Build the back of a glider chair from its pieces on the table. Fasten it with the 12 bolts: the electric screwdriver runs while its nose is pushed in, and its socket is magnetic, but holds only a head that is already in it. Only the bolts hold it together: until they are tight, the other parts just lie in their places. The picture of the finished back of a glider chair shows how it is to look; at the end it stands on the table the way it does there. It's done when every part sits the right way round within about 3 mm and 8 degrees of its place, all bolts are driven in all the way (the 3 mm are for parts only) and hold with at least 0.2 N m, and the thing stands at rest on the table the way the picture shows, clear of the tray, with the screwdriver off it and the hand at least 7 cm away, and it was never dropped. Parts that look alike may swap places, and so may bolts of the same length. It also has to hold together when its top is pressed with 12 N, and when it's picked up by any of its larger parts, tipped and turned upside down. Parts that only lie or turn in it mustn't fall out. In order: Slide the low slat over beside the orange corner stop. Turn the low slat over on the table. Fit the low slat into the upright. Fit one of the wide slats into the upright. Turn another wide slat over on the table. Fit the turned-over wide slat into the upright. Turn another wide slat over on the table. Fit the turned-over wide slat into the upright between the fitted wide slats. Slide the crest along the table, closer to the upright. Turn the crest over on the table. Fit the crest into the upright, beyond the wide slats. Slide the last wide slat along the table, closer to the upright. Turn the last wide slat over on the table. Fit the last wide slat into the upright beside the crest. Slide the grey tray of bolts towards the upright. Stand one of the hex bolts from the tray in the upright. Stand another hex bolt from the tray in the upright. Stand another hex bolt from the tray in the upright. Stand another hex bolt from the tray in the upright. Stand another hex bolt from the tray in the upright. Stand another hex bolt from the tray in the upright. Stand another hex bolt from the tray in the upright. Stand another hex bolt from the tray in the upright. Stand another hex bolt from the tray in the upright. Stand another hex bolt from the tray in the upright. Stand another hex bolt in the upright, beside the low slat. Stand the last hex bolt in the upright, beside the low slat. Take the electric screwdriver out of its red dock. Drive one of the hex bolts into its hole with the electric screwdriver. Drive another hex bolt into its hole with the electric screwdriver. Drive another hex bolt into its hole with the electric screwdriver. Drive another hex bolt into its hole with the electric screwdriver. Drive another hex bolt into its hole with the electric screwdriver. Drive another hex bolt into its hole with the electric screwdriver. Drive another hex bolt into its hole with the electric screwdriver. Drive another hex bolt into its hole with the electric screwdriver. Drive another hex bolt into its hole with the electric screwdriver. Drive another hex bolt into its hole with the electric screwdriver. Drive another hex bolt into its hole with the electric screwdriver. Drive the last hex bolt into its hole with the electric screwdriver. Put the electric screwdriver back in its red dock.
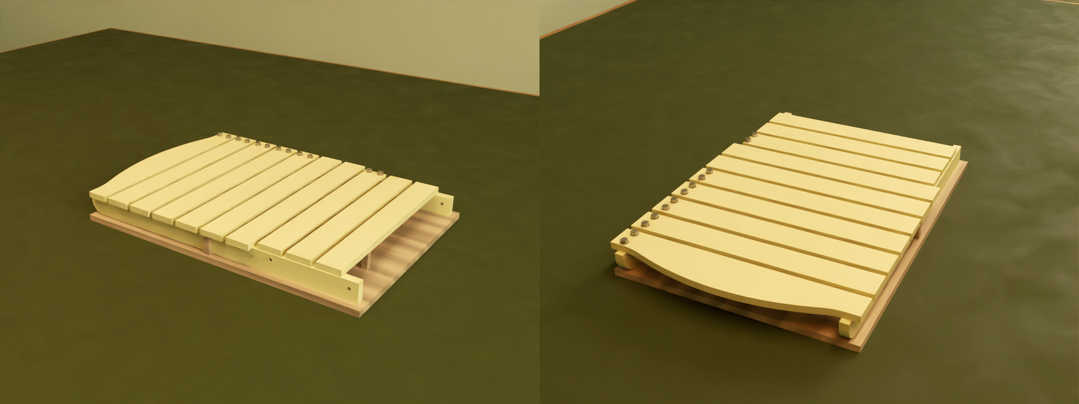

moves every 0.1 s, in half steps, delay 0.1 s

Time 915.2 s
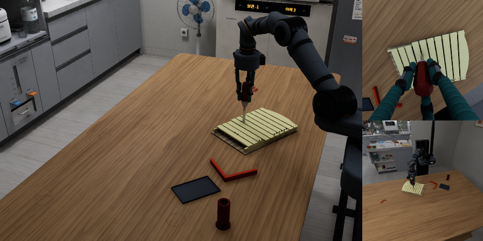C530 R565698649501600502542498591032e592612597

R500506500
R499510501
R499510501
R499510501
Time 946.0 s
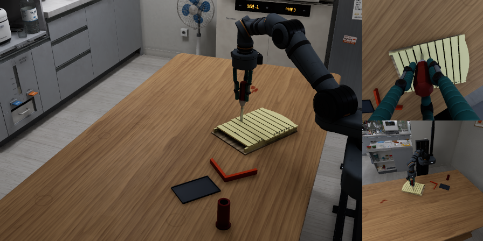C530 R562698651501600502541498591032e590615600

R500486500
R501480499
R501480499
R501484499
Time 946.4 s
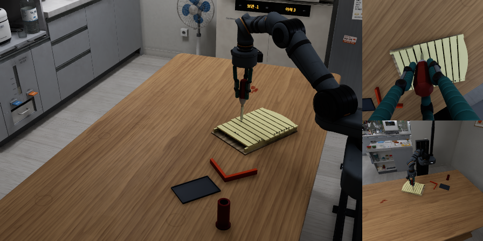C530 R563696651501600502541498591032e591614599

R503488494
R506492492
R507494490
R507496493
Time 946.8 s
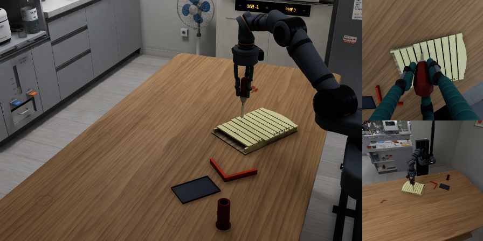C530 R563694650501600502541498591032e591613598

R504498496
hold
R501498499
hold
hold
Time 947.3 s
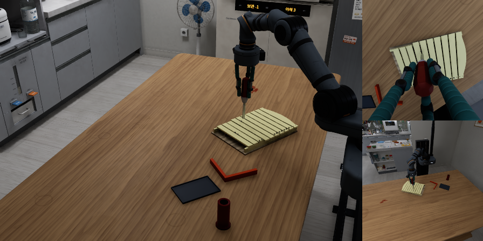C530 R564694649501600502541498591032e592611597

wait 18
R500500500
R499502501
R497504503
R497506506
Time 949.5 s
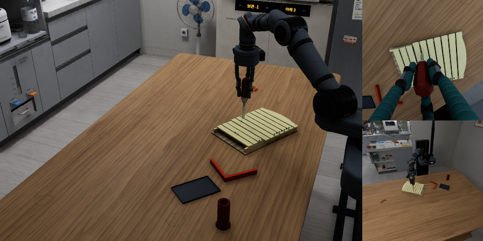C530 R564694650501600501541498591032e592612598

R496508507
R494508505
R494508505
R496506504
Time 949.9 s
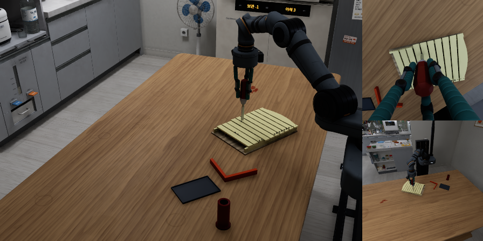C530 R563696651501600501541498591032e591614599

R500506503
R500506500
R501506499
R501504499
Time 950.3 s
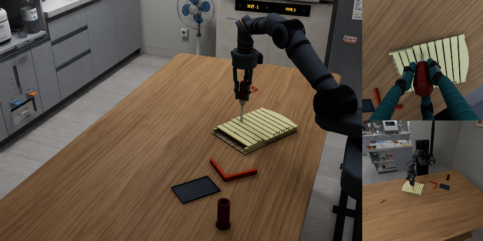C530 R563698651501600501541498591032e591615600

R500504500
R500508500
R500510500
R500510500
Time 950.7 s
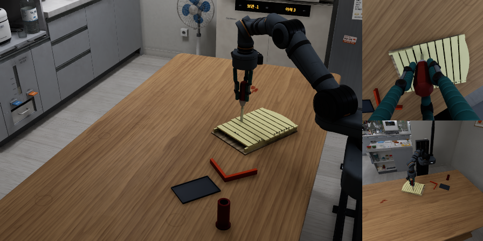C530 R563699651501600502541498591032e591615600

hold
R499506499
hold
hold
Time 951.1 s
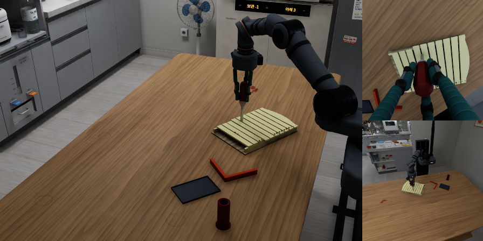C530 R563699651501600502541498591032e591615600

hold
hold
hold
hold
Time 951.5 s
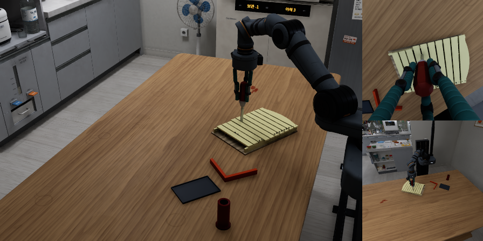C530 R563699651501600502541498591032e590615600

hold
hold
R499504499
R499498499
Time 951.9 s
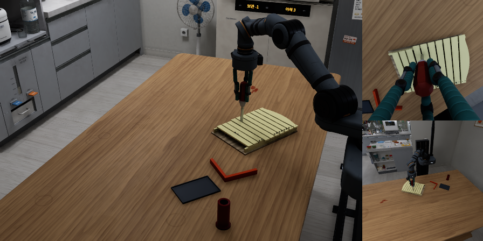C530 R563699651501600502541498591032e590615600

R499492499
R499486499
R500476500
R503470500
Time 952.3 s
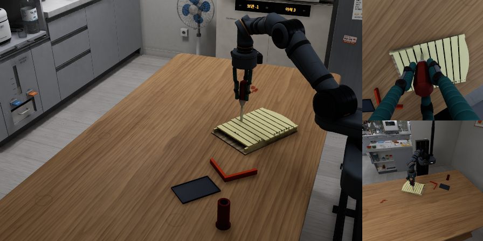C530 R562697651501600502541498591032e591615599

R513472499
R526478495
R544486488
R560490485
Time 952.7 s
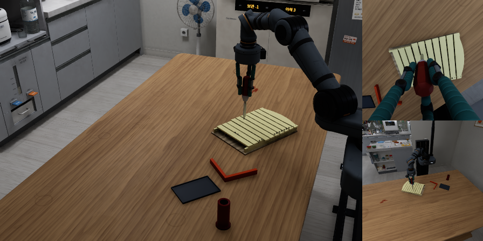C530 R566692651501600502541498591032e593612598

R574494482
R578496478
R581500478
R580502480
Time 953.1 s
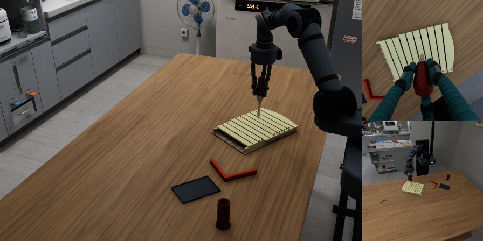C530 R582692647500600502541498591032e601603592

R581500481
R581498481
R580498480
R573500481
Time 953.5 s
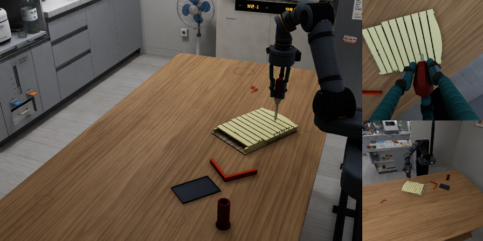C530 R600692643501600502541498591032e609598588

R560502485
R547504489
R530506494
R513504496
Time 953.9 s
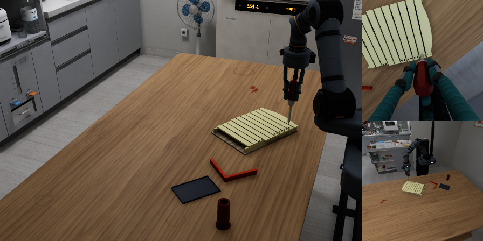C530 R612693640501600502541498591032e615595585

R504502499
hold
R500498500
hold
hold
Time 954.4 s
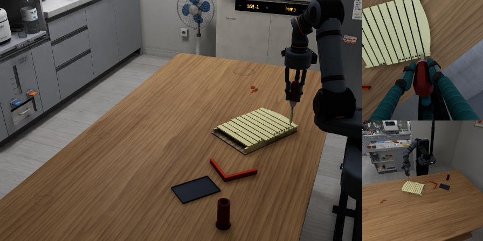C530 R612694639501600502541498591032e616595585

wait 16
R501500499
R503502497
R504502496
R504502496
R503502497
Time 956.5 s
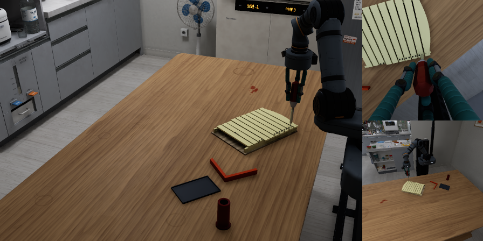C530 R613694639501600502541498591032e616595585

R501504499
R499504499
R499504499
R499502499
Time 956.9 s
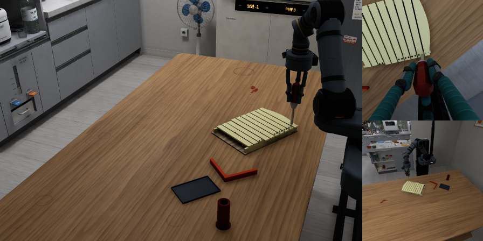C530 R613696639501600502541498591032e616595585

R500498500
hold
R500498500
hold
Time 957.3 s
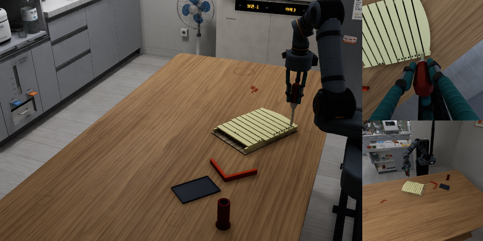C530 R613696639501600502541498591032e616595585

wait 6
R501496499
hold
R501496499
hold
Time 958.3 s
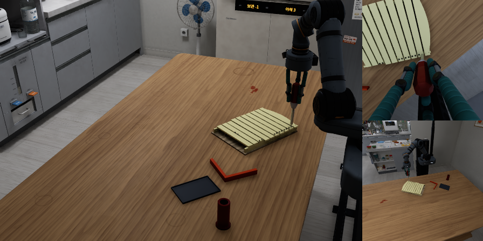C530 R613695638501600502541498591032e616595585

R500500500
R499502499
R499504499
hold
R500502500
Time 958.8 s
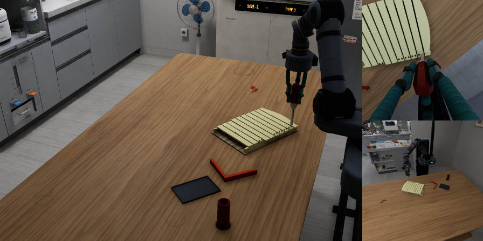C530 R613696638501600502541498591032e616595585

R501504499
R501504499
R500502500
R500502500
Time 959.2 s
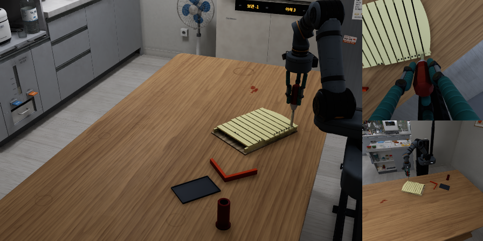C530 R613697638501600502541498591032e616595585

R500502500
R500502500
hold
R500498500
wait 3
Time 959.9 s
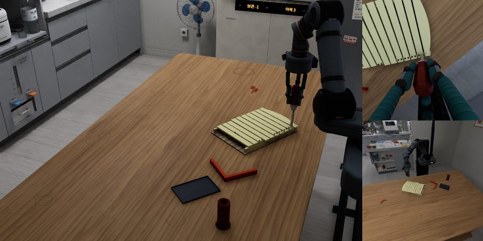C530 R613698638501600502541498591032e616595585

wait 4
R499500499
R499506499
R500510500
R500512500
R500512500
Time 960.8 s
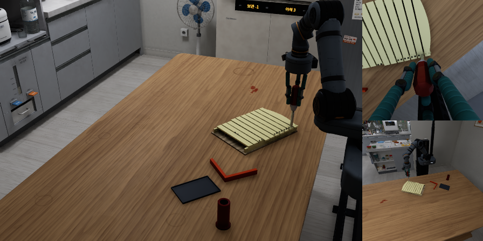C530 R613698638501600502541498591032e616596586

hold
R500510500
R500512500
hold
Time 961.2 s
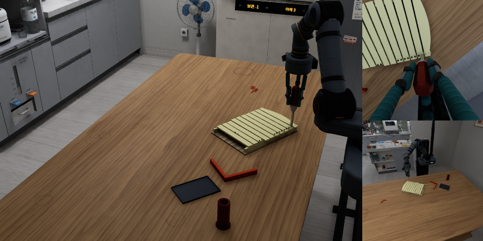C530 R613699638501600502541498591032e616596586

R500514500
hold
hold
hold
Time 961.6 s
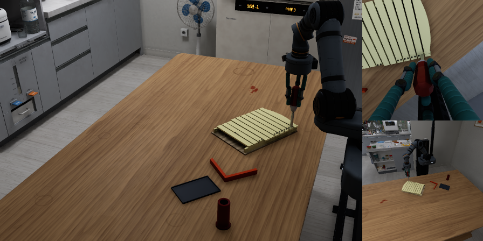C530 R613699638501600502541498591032e616596586

hold
hold
R499514499
hold
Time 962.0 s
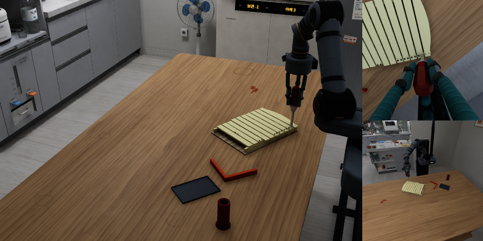C530 R613699638501600502541498591032e616596586

hold
R500514500
hold
hold
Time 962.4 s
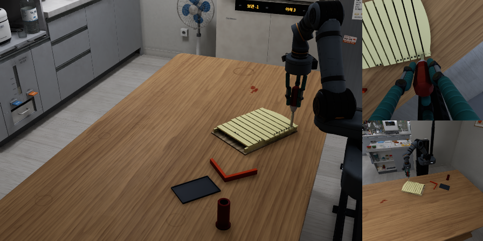C530 R613699638501600502541497591032e616596586

hold
hold
hold
hold
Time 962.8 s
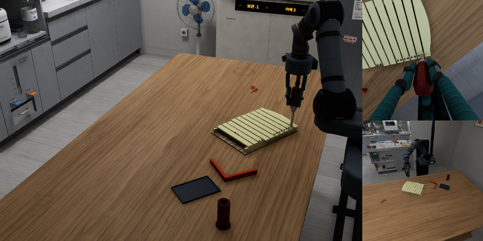C530 R613699638501600502541498591032e616596586

hold
hold
hold
R500514500
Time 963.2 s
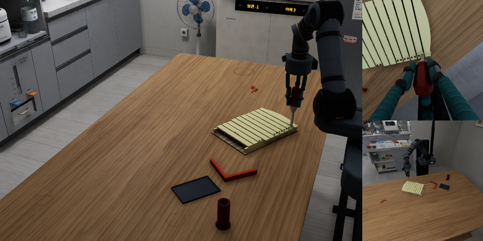C530 R613699638501600502541498591032e616596586

hold
hold
hold
hold
